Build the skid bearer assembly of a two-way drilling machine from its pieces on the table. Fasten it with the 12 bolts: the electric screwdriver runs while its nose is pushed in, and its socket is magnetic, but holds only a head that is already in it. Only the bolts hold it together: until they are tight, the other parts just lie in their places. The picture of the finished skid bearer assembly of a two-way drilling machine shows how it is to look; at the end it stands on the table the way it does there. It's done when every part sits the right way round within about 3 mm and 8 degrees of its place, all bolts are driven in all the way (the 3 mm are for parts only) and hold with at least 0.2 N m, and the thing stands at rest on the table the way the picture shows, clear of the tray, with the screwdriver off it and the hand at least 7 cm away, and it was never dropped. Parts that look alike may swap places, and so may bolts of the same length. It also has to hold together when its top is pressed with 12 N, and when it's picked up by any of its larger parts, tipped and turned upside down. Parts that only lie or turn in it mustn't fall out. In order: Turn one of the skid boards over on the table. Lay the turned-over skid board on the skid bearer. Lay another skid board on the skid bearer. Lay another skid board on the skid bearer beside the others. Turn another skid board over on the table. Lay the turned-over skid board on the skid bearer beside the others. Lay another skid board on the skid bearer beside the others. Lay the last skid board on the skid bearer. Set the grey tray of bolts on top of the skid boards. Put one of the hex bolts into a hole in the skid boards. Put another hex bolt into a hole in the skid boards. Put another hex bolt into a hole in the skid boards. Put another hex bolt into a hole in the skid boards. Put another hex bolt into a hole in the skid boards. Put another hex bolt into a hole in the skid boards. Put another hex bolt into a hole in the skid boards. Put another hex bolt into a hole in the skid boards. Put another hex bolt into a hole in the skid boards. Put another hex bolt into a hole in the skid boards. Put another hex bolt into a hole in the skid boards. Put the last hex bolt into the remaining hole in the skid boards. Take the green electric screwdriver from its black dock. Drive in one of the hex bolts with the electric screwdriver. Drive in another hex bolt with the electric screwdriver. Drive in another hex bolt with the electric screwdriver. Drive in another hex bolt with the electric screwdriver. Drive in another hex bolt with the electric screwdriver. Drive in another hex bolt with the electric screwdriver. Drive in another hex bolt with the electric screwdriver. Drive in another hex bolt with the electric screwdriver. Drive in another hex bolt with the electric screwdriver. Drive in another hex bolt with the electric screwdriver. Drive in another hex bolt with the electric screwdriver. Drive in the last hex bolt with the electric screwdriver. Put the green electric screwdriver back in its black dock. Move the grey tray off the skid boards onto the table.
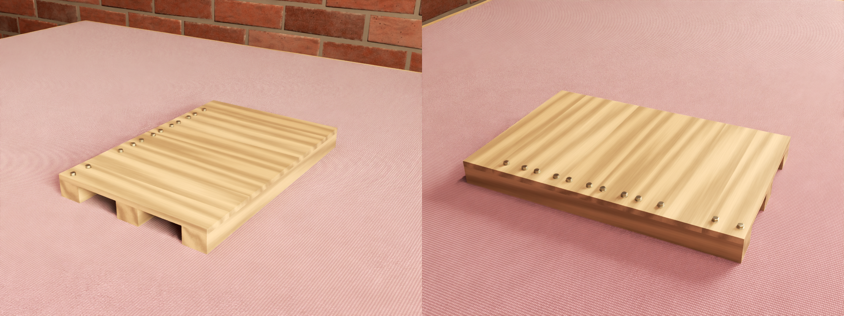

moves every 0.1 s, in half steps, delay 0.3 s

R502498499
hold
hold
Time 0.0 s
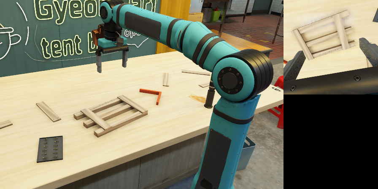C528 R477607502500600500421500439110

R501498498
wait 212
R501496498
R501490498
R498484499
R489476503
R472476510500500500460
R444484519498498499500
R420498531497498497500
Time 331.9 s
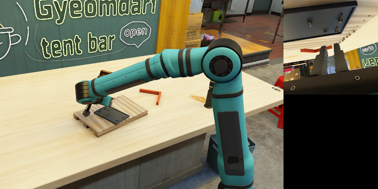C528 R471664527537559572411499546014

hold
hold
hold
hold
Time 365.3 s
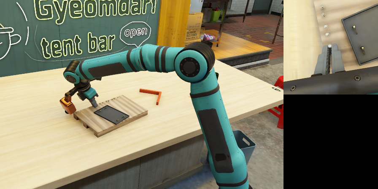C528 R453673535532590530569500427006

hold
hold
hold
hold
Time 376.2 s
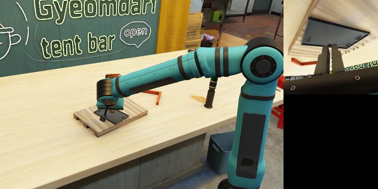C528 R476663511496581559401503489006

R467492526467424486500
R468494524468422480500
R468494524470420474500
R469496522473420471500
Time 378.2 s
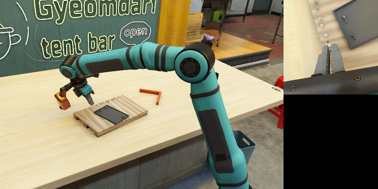C528 R449668530531591528566500425006

hold
R502498499
R502498499
hold
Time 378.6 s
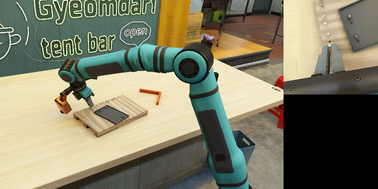C528 R448670530531590531569501428006

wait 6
R505498504
R507498506
R510500507
R510500507
R508502507
R505502506
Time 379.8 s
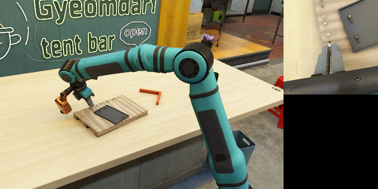C528 R449670531531590530569501428006

R503504503
R502502501
R502502499
hold
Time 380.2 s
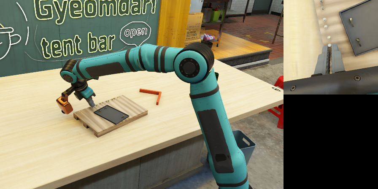C528 R450671532531590530569501428006

hold
R502498499
R502500499
hold
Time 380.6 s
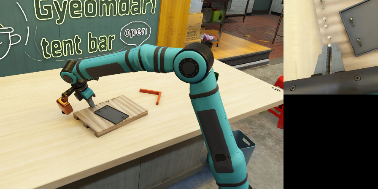C528 R450672532531590531569501428006

R502500501
R502502501
R502504501
hold
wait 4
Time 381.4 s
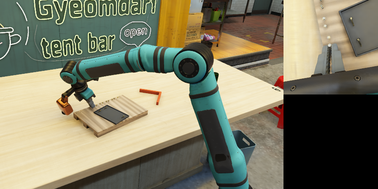C528 R450672532532590531569501428006

hold
hold
hold
R502502499
R502500499
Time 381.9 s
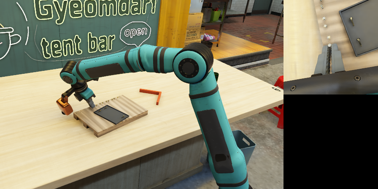C528 R450672532532590531569501428006

R502498501
R502496501
hold
R504498501
hold
R504500501
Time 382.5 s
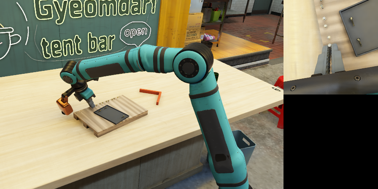C528 R450672532531590530569500428006

hold
R502502501
hold
hold
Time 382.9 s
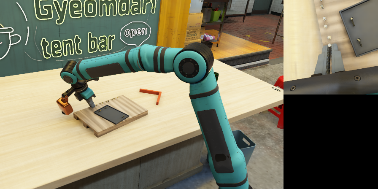C528 R450672532531590531569501428006

R502504501
hold
hold
hold
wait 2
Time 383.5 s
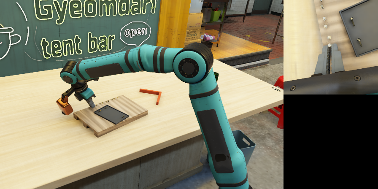C528 R450672532532590531569500428005

R502502501
R502500501
R504498501
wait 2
R504498499
hold
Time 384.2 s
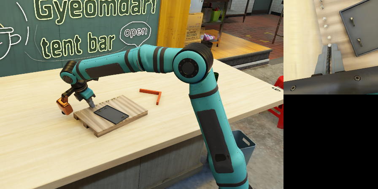C528 R450672532531590531569500428005

R505498497
hold
R502500499
R502500499
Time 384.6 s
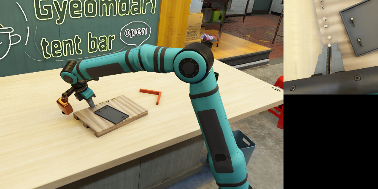C528 R450672532531590531569501428005

R502502501
hold
hold
R502504501
